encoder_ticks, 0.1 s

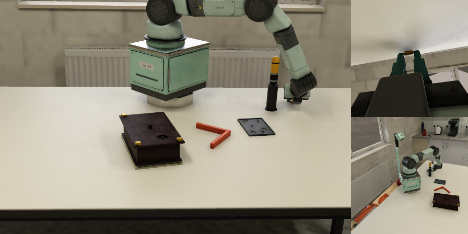R joints -18 78 10 78 51 59 31, 373 333 21, -52 64 -57, -78 -63 0, 20. Camera 1315 -1418 710, -62 69 -38, 74 68 2
1843,2930,2158,2933,2633,2722,2406,20

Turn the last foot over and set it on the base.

1797,2871,2129,2991,2629,2636,2429,18
